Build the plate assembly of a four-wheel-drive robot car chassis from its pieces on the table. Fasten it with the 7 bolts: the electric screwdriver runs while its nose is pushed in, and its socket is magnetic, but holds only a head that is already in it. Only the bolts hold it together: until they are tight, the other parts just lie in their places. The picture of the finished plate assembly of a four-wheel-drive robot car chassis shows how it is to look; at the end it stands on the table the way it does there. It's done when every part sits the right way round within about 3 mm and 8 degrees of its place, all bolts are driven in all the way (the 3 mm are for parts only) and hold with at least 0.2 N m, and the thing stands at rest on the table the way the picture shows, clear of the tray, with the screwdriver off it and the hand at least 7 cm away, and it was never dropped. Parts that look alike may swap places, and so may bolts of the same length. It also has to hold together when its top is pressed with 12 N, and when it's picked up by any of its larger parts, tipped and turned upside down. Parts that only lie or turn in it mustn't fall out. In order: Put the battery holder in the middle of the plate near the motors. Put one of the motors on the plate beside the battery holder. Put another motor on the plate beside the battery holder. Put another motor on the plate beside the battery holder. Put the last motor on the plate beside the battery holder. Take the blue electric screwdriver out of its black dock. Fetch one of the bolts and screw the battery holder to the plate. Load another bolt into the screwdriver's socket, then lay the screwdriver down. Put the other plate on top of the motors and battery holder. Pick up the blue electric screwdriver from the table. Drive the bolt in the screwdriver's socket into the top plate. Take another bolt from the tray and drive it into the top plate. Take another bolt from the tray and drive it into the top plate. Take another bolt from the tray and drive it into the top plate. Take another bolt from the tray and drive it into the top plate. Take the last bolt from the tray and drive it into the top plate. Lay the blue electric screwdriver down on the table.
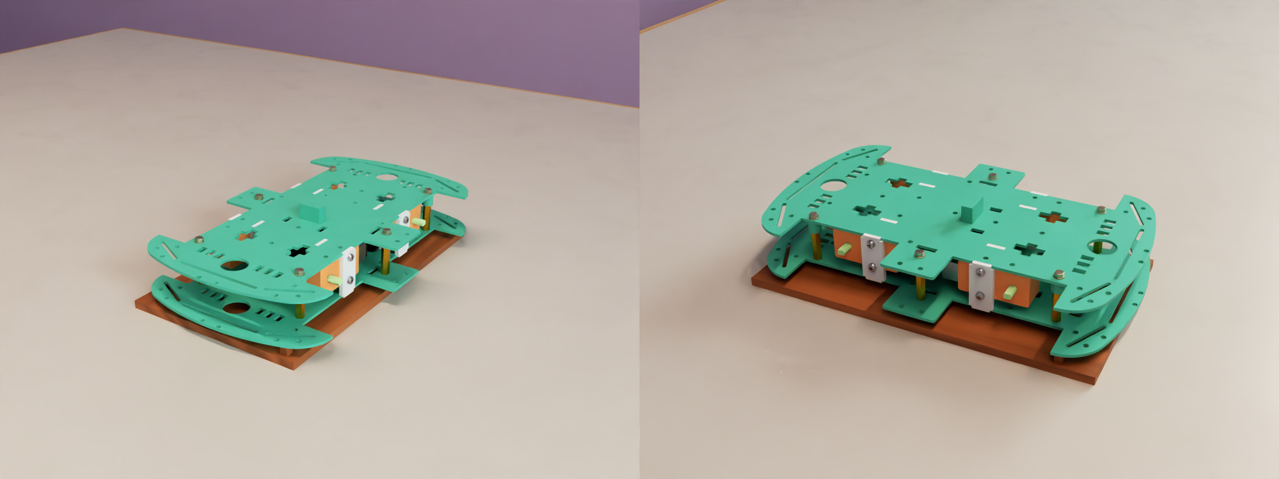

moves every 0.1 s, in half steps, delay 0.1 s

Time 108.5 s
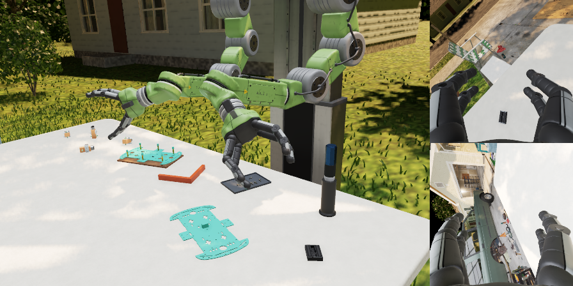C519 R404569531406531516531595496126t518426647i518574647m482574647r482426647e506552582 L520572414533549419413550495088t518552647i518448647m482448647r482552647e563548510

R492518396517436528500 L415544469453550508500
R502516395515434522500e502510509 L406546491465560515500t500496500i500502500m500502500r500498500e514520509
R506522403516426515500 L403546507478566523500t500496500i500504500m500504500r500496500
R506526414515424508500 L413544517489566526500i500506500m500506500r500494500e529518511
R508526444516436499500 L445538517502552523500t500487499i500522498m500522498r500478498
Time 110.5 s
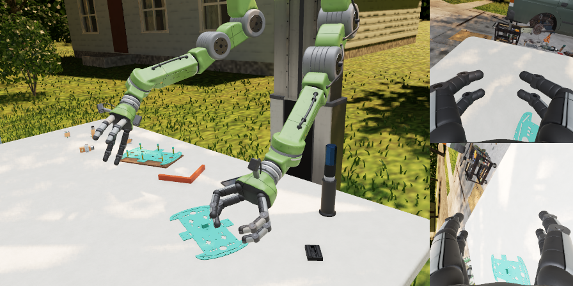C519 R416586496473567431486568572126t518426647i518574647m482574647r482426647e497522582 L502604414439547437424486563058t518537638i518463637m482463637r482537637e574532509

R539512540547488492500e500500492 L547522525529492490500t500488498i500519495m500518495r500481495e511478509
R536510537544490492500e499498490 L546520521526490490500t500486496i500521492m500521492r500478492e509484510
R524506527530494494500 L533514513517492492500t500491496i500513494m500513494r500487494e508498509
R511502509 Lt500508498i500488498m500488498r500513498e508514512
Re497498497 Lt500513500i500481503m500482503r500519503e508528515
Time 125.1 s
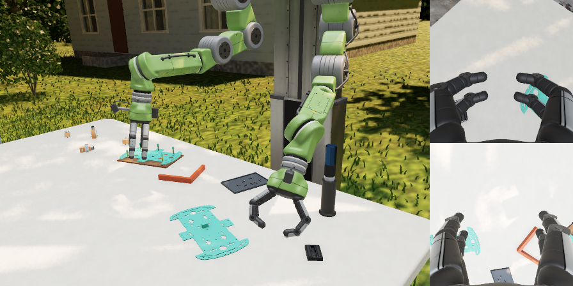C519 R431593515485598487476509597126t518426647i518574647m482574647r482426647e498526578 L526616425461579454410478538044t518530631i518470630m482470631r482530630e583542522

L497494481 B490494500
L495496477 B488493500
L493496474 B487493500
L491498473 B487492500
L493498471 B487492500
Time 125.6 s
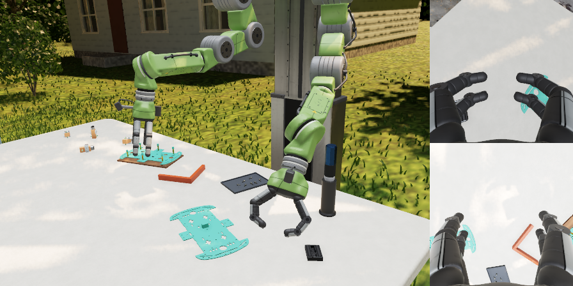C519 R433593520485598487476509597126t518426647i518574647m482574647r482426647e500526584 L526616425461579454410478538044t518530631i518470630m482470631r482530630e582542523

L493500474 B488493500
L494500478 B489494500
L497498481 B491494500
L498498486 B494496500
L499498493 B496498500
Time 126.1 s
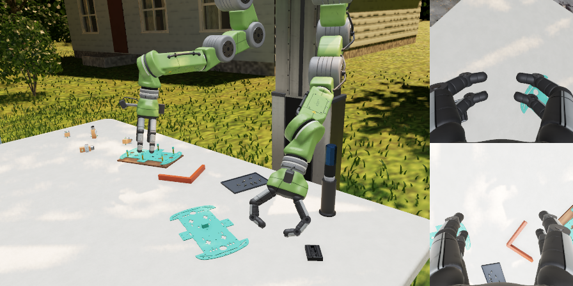C519 R435593528485598487476509597126t518426647i518574647m482574647r482426647e502526591 L526616426461579454410478538044t518530631i518470630m482470631r482530630e581542524

L500500497
hold
hold
hold
hold
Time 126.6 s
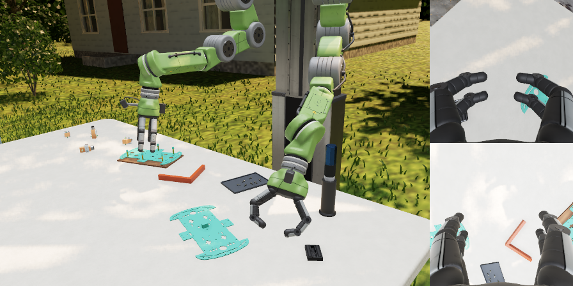C519 R435593528485598487476509597126t518426647i518574647m482574647r482426647e502526592 L526616425461579454410478538044t518530631i518470630m482470631r482530630e581542524

hold
hold
hold
hold
hold
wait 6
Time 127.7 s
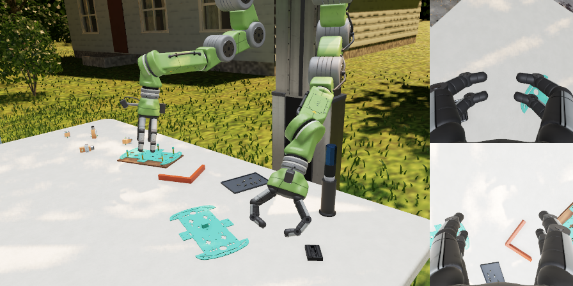C519 R435593528485598487476509597126t518426647i518574647m482574647r482426647e502526592 L526616426461579454410478538044t518530631i518470630m482470631r482530630e581542524

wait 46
L503498503
L512502508503496497500
L525506513508490490500
L543514523515482484500
L558518528520474477500
L569524534522470474500
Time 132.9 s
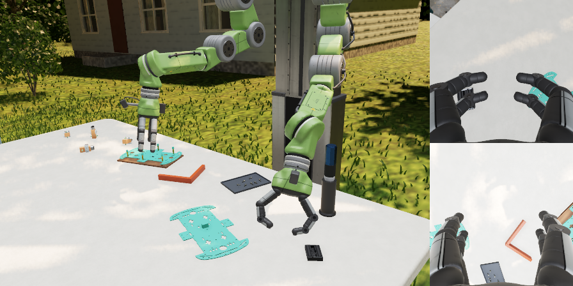C519 R435593528485598487476509597126t518426647i518574647m482574647r482426647e502526592 L533618429471585456406483529044t518530631i518470630m482470631r482530630e581541525

L569522532522472474500
L553518525518478481500
L535514517512484486500
L517506509506492492500
hold
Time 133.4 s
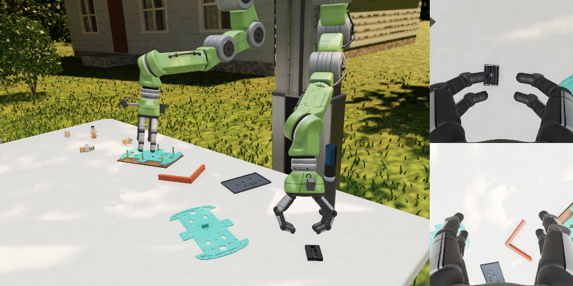C519 R435593528485598487476509597126t518426647i518574647m482574647r482426647e502526592 L546624435494594466400496508044t518530631i518470630m482470631r482530630e581539525

L501498501
hold
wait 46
L501502499
L505508493
L509518483499502499500
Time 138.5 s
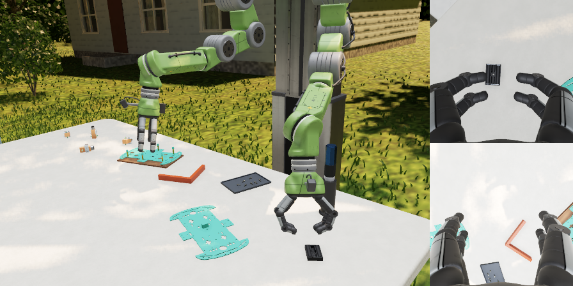C519 R435593529485598487476509597126t518426647i518574647m482574647r482426647e502526592 L547624435495594467400497508044t518530631i518470630m482470631r482530630e581539524

L515530475499504499500
L517536471499504499500
L515534472
L512530478499502499500
L506524486
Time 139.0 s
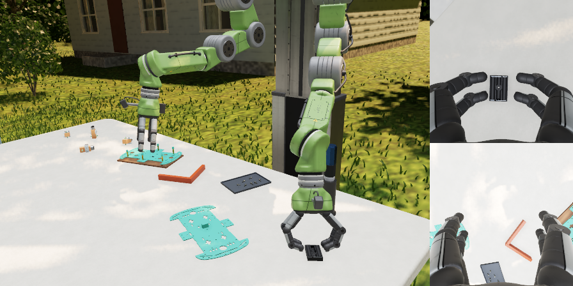C519 R435593528485598487476509597126t518426647i518574647m482574647r482426647e502526592 L550632428495594467401498510044t518530631i518470630m482470631r482530630e579542518

L503514494
L501508499
hold
L501504501
Lm500500501
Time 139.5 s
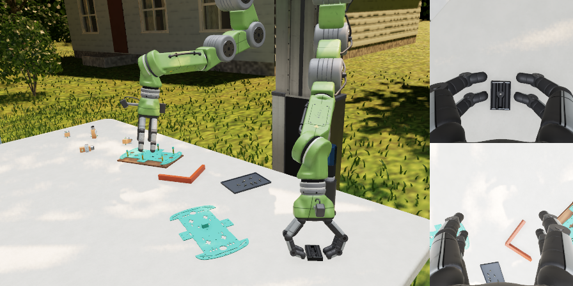C519 R435593529485598487476509597126t518426647i518574647m482574647r482426647e502526592 L551635426495594466401499511044t518530631i518470630m482470630r482530630e578543515

Lr500500501
Lt500497500i500501500m500501501r500499501
Lt500495499i500505499m500504500r500496500
Lt500494498i500507498m500507498r500494498
Li500507498m500507498r500493498
Lt500497499i500505499m500506499r500494499
Lt500497500i500504499m500504500
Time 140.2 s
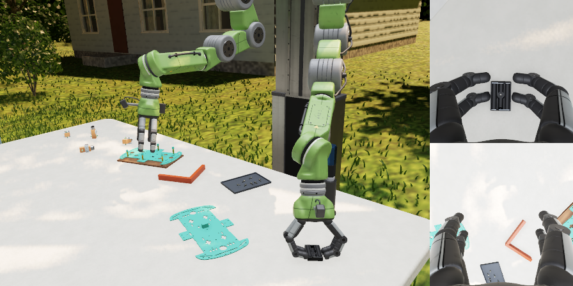C519 R435593528485598487476509597126t518426647i518574647m482574647r482426647e502526592 L551636426495594467401499511032t518524629i518476629m482475628r482525628e578543514

L503500503i500502500m500503500
Lm500504500r500496500
Lm500503500r500497500
Lm500503499r500496499
Li500501500r500496499
hold
hold
hold
hold
hold
Li500499500m500502500r500497500
Lm500503500
Li500500499m500504499r500496499
Li500501500
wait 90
L501500501
L501496501
L501486501
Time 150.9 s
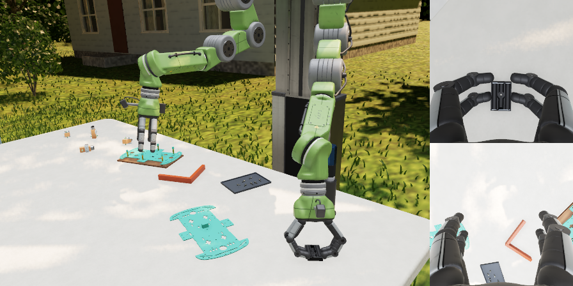C519 R435593529485598487476509597126t518426647i518574647m482574647r482426647e502526592 L551636426495594466401499511024t518521629i518481628m482476629r482523629e578543515

L501470501
L501454501
L501442501
L499434501
L499436501
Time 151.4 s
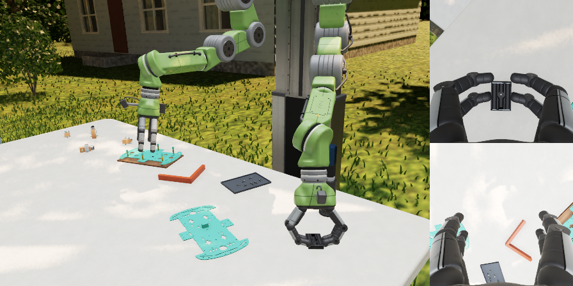C519 R435593528485598487476509597126t518426647i518574647m482574647r482426647e502526592 L551626426495594466401499511024t518521629i518481628m482476629r482523629e579540517

L500444500500500500500
L500458500
L500472500
L499488501
hold
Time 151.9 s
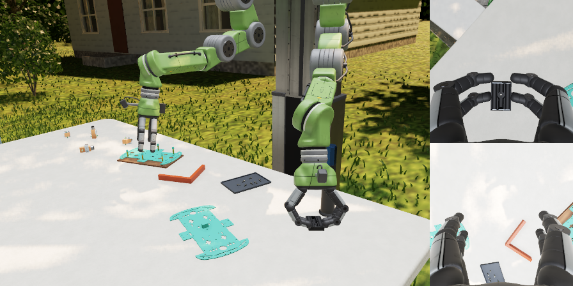C519 R435593528485598487476509597126t518426647i518574647m482574647r482426647e502526592 L551615426495594466401499511024t518521629i518481628m482476629r482523629e580536520

hold
hold
hold
hold
L501498501
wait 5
B500499500
B500498500
B500496500
B500495500
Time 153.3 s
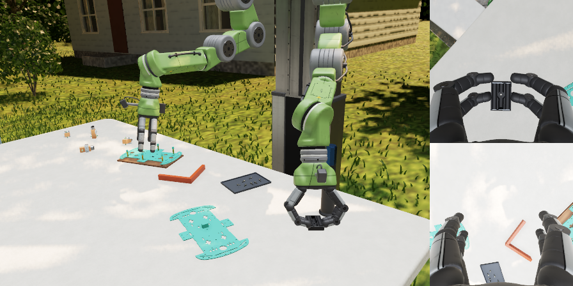C519 R435593529485598487476509597126t518426647i518574647m482574647r482426647e502526592 L550615426495594466401499511024t518521629i518481628m482476629r482523629e580536520

B499494500
B499493500
B499491500
B500490500
B500490500
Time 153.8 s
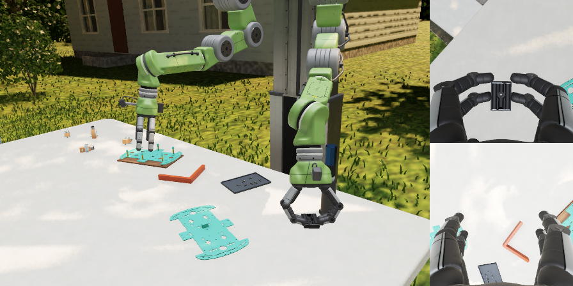C519 R433593531485598487476509597126t518426647i518574647m482574647r482426647e500526595 L548615429495594466401499511024t518521629i518481628m482476629r482523629e578536522

B500490500
B499489500
B499489500
B499489500
B499489500
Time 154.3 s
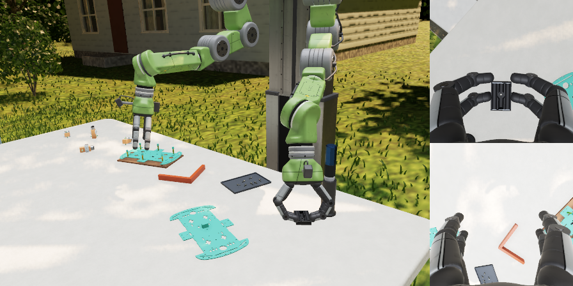C519 R429593535485598487476509597126t518426647i518574647m482574647r482426647e496526599 L544615433495594466401499511024t518521629i518481628m482476629r482523629e574536527

B499489500
B499490499
B500490499
B500491500
B500492500
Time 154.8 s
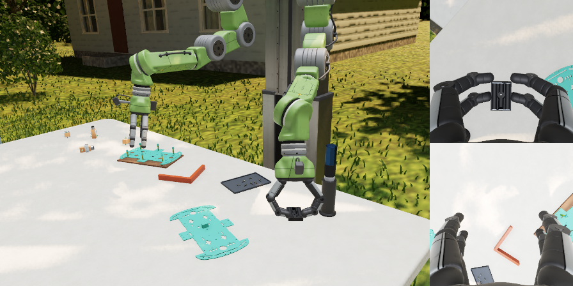C519 R426593540485598487477509597126t518426647i518574647m482574647r482426647e493526603 L541615437495594466401499511024t518521629i518481628m482476629r482523629e571536531

B499493500
B499494500
B499495500
B500496500
hold
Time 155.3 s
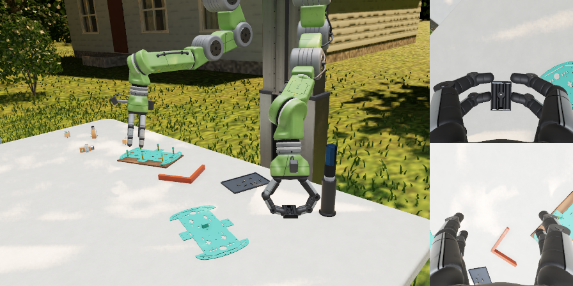C519 R423593542485598487477509597126t518426647i518574647m482574647r482426647e491526606 L539615440495594466401499511024t518521629i518481628m482476629r482523629e568536533

B500499500
B500499500
B500498500
B500497500
B500496500
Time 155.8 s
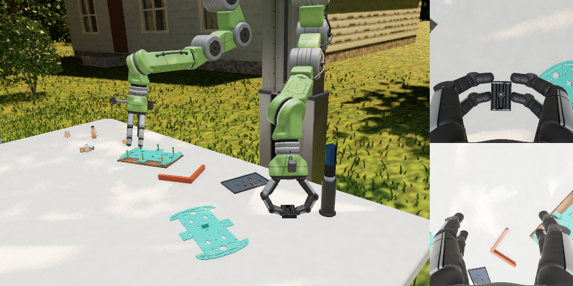C519 R423593543485598487477509597126t518426647i518574647m482574647r482426647e490526606 L538615440495594466401499511024t518521629i518481628m482476629r482523629e568536534

B499494500
B499493500
B499492500
B500492500
B500491500
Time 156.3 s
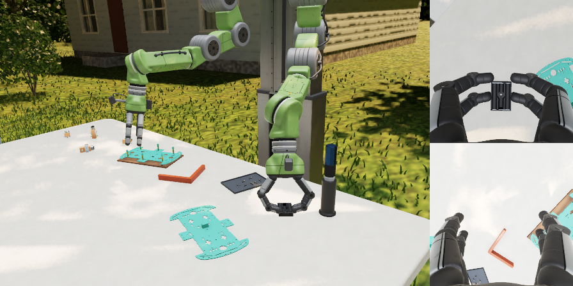C519 R421593545485598487477509597126t518426647i518574647m482574647r482426647e488526609 L536615443495594466401499511024t518521629i518481628m482476629r482523629e566536536

B500490500
B499489500
B499489500
B499489500
B499489500
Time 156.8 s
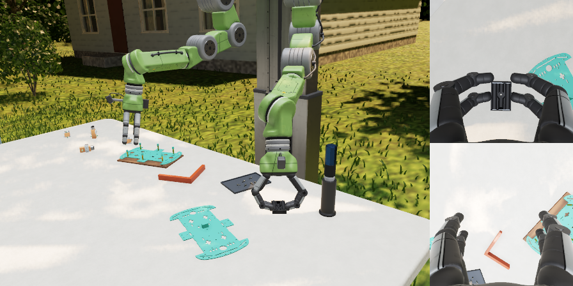C519 R417593549485598487477509597126t518426647i518574647m482574647r482426647e485526613 L533615447495594466401499511024t518521629i518481628m482476629r482523629e562536540

B499489500
B499489500
B500490499
B500490499
B500491500
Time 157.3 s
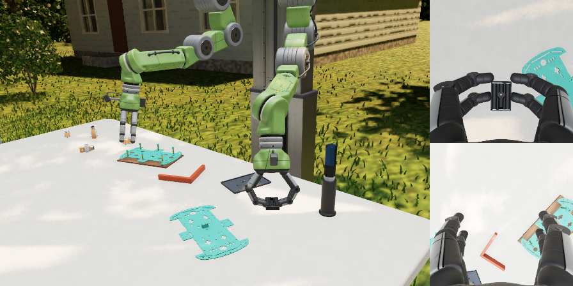C519 R414593554485598487477509597126t518426647i518574647m482574647r482426647e481526617 L529615451495594466401499511024t518521629i518481628m482476629r482523629e559536544

B499492501
B499494500
B499494500
B500495500
hold
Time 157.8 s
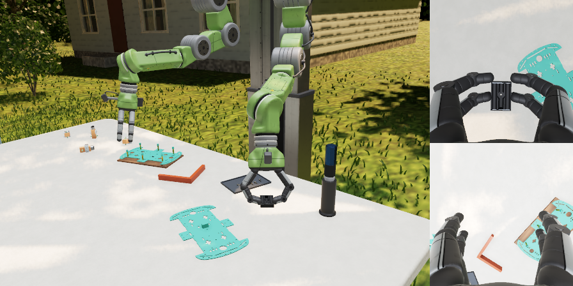C519 R411593557485598487477509597126t518426647i518574647m482574647r482426647e479526620 L526615454495594466401499511024t518521629i518481628m482476629r482523629e556536547

B500499500
hold
B500499500
B500498500
B500496500
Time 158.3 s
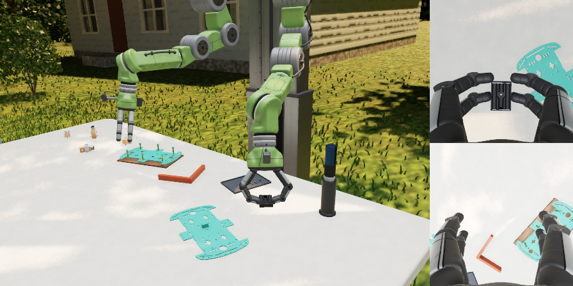C519 R411593557485598487477509597126t518426647i518574647m482574647r482426647e478526620 L526615455495594466401499511024t518521629i518481628m482476629r482523629e556536548

B499495500
B499493499
B500492499
B500492500
B499491500
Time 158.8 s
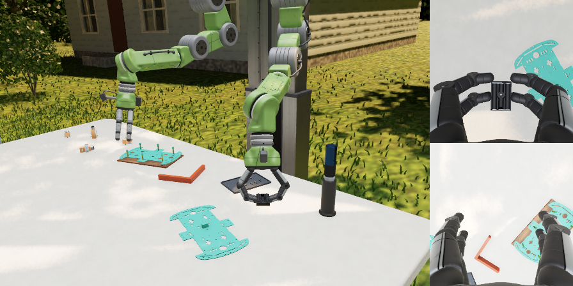C519 R409593560485598487477509597126t518426647i518574647m482574647r482426647e476526623 L524615457495594466401499511024t518521629i518481628m482476629r482523629e554536550

B499490500
B500490500
B500490500
B499489500
B499488500
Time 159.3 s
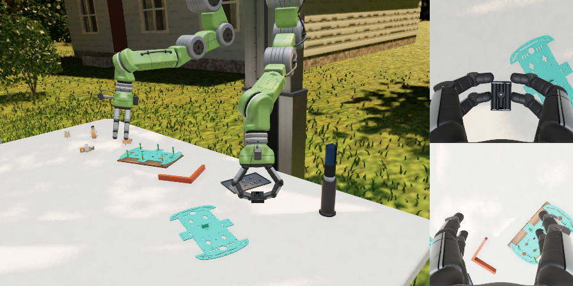C519 R406593563485598487477509597126t518426647i518574647m482574647r482426647e473526626 L521615461495594466401499511024t518521629i518481628m482476629r482523629e551536554

B499489500
B499489500
B499490500
B499490500
B500491500
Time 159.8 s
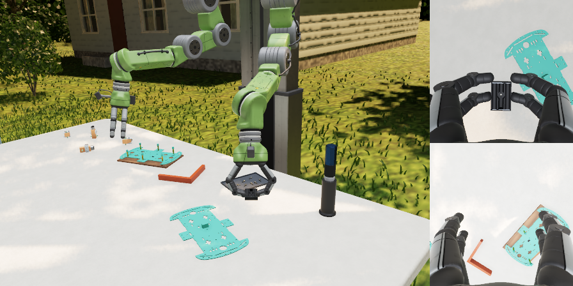C519 R402593568485598487477509597126t518426647i518574647m482574647r482426647e469526631 L517615465495594466401499511024t518521629i518481628m482476629r482523629e547536558

B500491500
B500493500
B499494500
B499495500
B500496500
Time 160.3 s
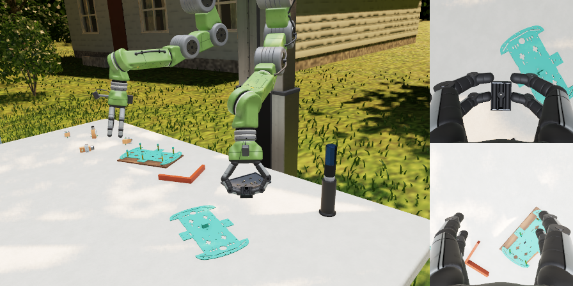C519 R399593571485598487477509597126t518426647i518574647m482574647r482426647e467526634 L514615468495594466401499511024t518521629i518481628m482476629r482523629e544536561

hold
B500499500
hold
B500498500
B500497500
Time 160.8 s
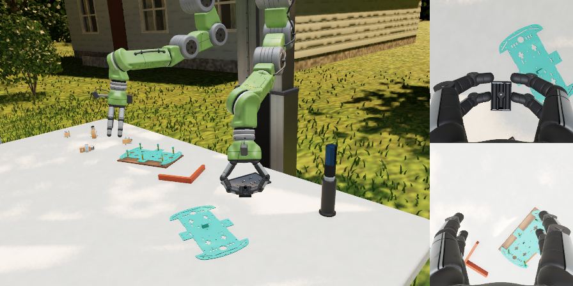C519 R398593571485598487477509597126t518426647i518574647m482574647r482426647e466526635 L513615469495594466401499511024t518521629i518481628m482476629r482523629e543536562

B500495500
B499494500
B499493500
B499493500
B500492500
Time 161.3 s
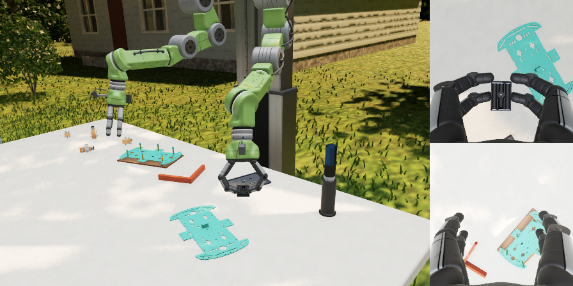C519 R397593573485598487477509597126t518426647i518574647m482574647r482426647e464526637 L512615471495594466401499511024t518521629i518481628m482476629r482523629e542536564

B500491500
B499490499
B499489499
B499489500
B500488500
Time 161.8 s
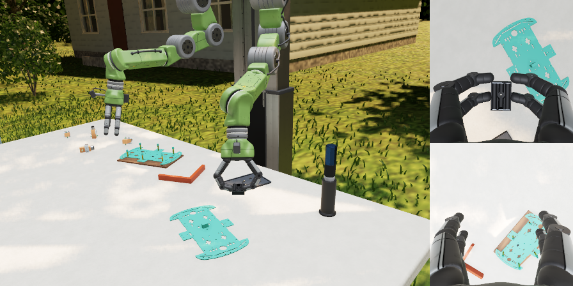C519 R394593577485598487477509597126t518426647i518574647m482574647r482426647e461526640 L509615474495594466401499511024t518521629i518481628m482476629r482523629e539536568

B499489500
B499489500
B499490500
B500490500
B500490500
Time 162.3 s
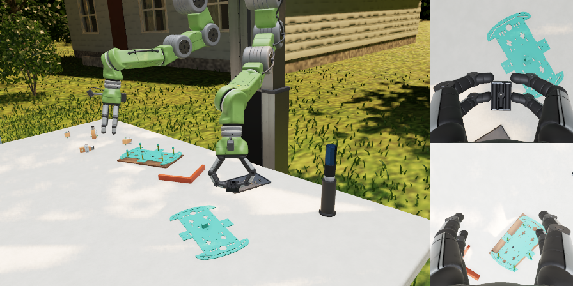C519 R390593582485598487477509597126t518426647i518574647m482574647r482426647e457526645 L505615479495594466401499511024t518521629i518481628m482476629r482523629e535536572

B499491500
B499492500
B499493500
B500494500
B500496500
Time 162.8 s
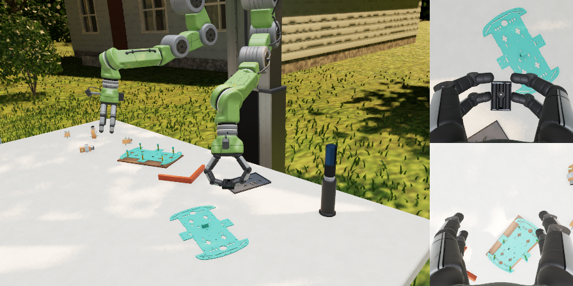C519 R387593585485598487477509597126t518426647i518574647m482574647r482426647e455526648 L502615482495594466401499511024t518521629i518481628m482476629r482523629e532536575

B500497500
hold
hold
B500499500
B500498500
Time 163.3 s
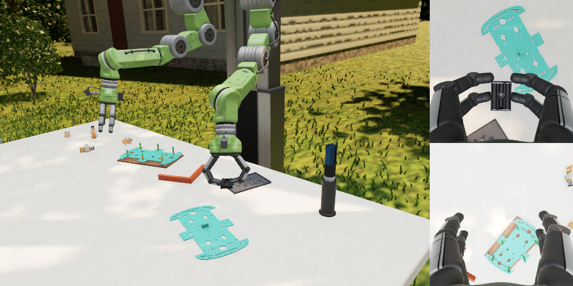C519 R386593586485598487477509597126t518426647i518574647m482574647r482426647e454526649 L501615483495594466401499511024t518521629i518481628m482476629r482523629e531536576

B500496500
B500495500
B499494500
B499493500
B499492500
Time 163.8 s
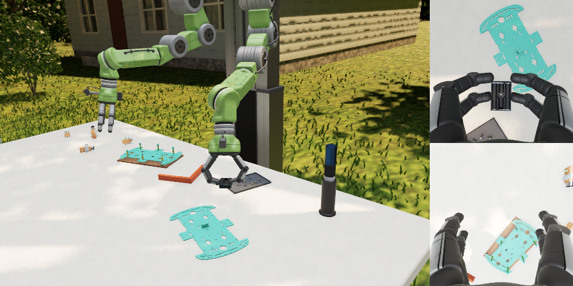C519 R385593587485598487477509597126t518426647i518574647m482574647r482426647e452526650 L500615485495594466401499511024t518521629i518481628m482476629r482523629e530536578

B500491500
B500490500
B499489500
B499489500
B499489499
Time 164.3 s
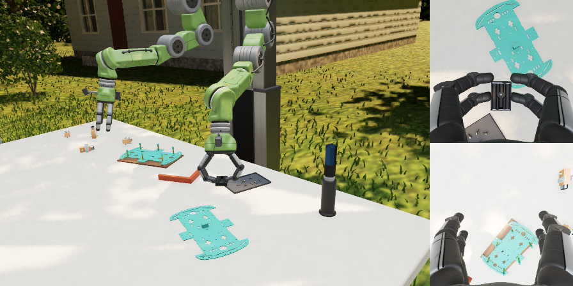C519 R382593591485598487477509597126t518426647i518574647m482574647r482426647e449526654 L497615488495594466401499511024t518521629i518481628m482476629r482523629e527536582

B500489499
B499489500
B499489500
B499489500
B500490500
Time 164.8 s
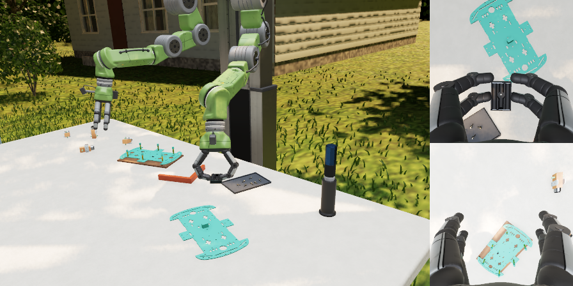C519 R378593596485598487477509597126t518426647i518574647m482574647r482426647e446526659 L493615493495594466401499511024t518521629i518481628m482476629r482523629e523536586

B500491500
B499492500
B499493500
B500494500
B500495500
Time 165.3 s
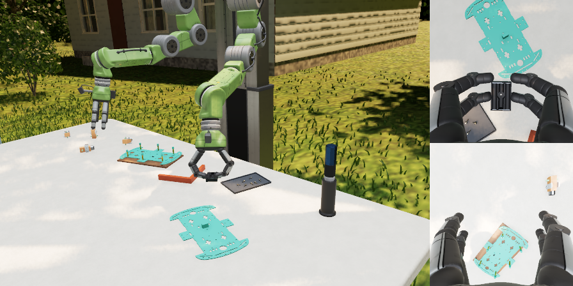C519 R375593599485598487477509597126t518426647i518574647m482574647r482426647e443526662 L490615496495594466401499511024t518521629i518481628m482476629r482523629e520536589

B500496500
hold
hold
B500499500
B500498500
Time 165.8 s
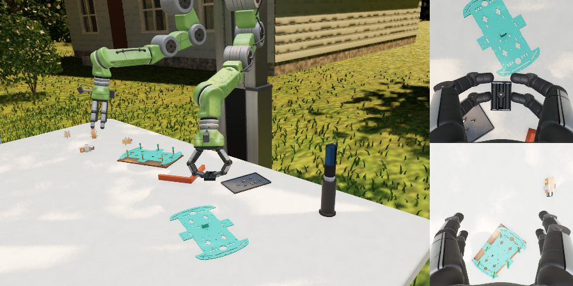C519 R374593600485598487477509597126t518426647i518574647m482574647r482426647e442526663 L489615497495594466401499511024t518521629i518481628m482476629r482523629e519536591

B499497500
B499496500
B499494500
B500493500
B500492500
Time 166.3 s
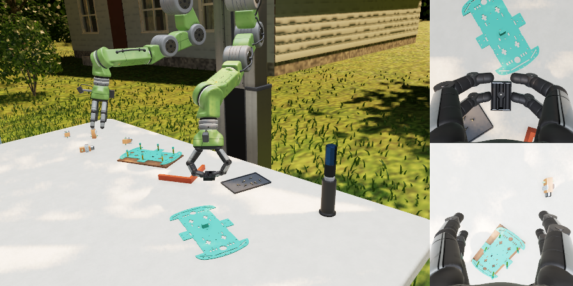C519 R373593601485598487477509597126t518426647i518574647m482574647r482426647e441526665 L488615498495594466401499511024t518521629i518481628m482476629r482523629e518536592

B500491500
B499490500
B499490500
B499489500
B500489500
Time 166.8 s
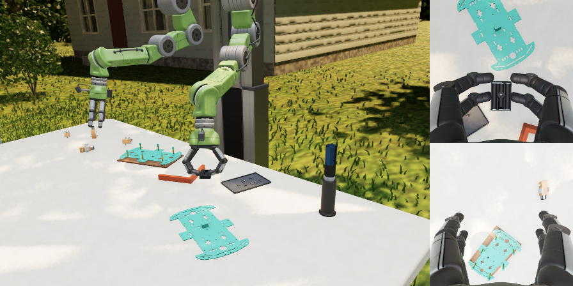C519 R370593605485598487477509597126t518426647i518574647m482574647r482426647e438526668 L485615502495594466401499511024t518521629i518481628m482476629r482523629e515536596

B499489500
B499489500
B499489500
B500489500
B500490499
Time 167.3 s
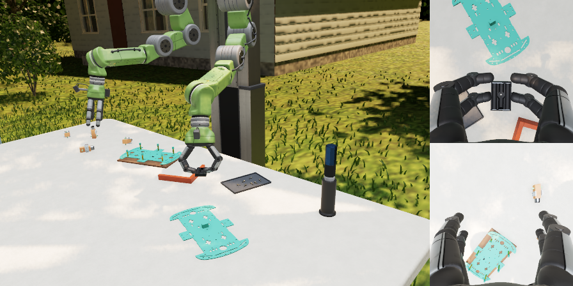C519 R366593610485598487477509597126t518426647i518574647m482574647r482426647e434526673 L481615507495594466401499511024t518521629i518481628m482476629r482523629e511536600

B499491500
B499492500
B499492500
B500493500
B500494500
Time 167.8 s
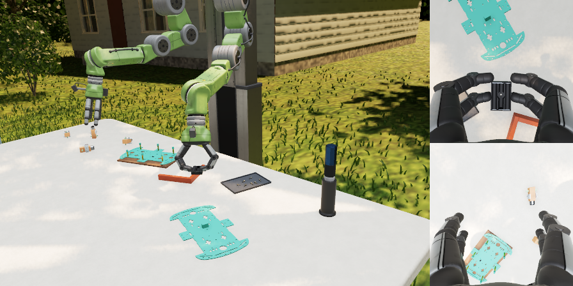C519 R363593613485598487477509597126t518426647i518574647m482574647r482426647e431526676 L478615510495594466401499512024t518521629i518481628m482476629r482523629e508536603

B500496500
B500497500
hold
hold
B500499500
